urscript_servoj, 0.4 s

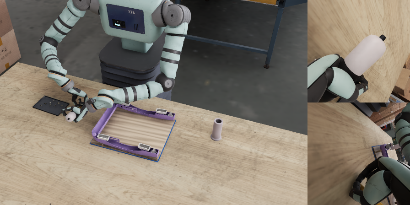R joints 27 41 -37 106 95 -77 -57, 395 -118 -1, 29 10 -95, -38 92 -1, 0, tips 16 34 90, 16 44 91, 5 38 53. L joints 36 8 -40 79 53 -35 140, 524 -124 73, 27 -95 15, -43 2 90, 0, tips 13 -31 102, 17 -37 103, 4 -35 101. Torso joints 240. Base. Camera 1477 688 1132, -71 -28 -64, -37 93 1
servoj([0.4641, 0.7193, -0.6518, 1.8433, 1.6596, -1.3491, -0.9891]) # right
rq_move(255) # right
set_thumb([0.016, 0.034, 0.090]) # right
set_index([0.016, 0.044, 0.091]) # right
set_middle([0.005, 0.038, 0.053]) # right
servoj([0.6225, 0.1463, -0.7048, 1.3756, 0.9334, -0.6074, 2.4460]) # left
rq_move(255) # left
set_thumb([0.013, -0.031, 0.102]) # left
set_index([0.017, -0.037, 0.103]) # left
set_middle([0.004, -0.035, 0.101]) # left
set_torso([0.240])
set_base([0.000, 0.000, 0.0000])

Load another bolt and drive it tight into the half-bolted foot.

servoj([0.4683, 0.7147, -0.6512, 1.8307, 1.6619, -1.3483, -0.9962]) # right
set_thumb([0.017, 0.046, 0.082]) # right
set_index([0.018, 0.034, 0.085]) # right
servoj([0.6242, 0.1395, -0.6979, 1.3654, 0.9257, -0.6059, 2.4519]) # left
set_thumb([0.019, -0.048, 0.096]) # left
set_index([0.014, -0.014, 0.089]) # left
